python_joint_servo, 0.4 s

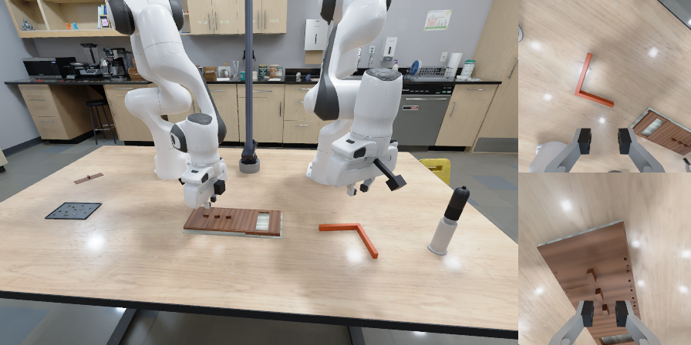R joints 26 13 12 149 -10 18 -27, 393 -81 75, 0 0 -100, -96 28 0, 24. L joints 5 -8 -4 150 0 38 32, 490 350 200, 0 -1 -100, 50 -87 0, 30. Camera 1050 144 532, -88 -8 -46, -9 100 -1
right.servo_j([0.446, 0.235, 0.218, 2.607, -0.168, 0.306, -0.465])
right.gripper.move(0.024)
left.servo_j([0.089, -0.135, -0.069, 2.612, -0.006, 0.665, 0.551])
left.gripper.move(0.030)

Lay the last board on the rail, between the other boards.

right.servo_j([0.361, 0.106, 0.132, 2.800, -0.058, 0.239, -0.293])
left.servo_j([0.089, -0.136, -0.069, 2.612, -0.007, 0.666, 0.552])
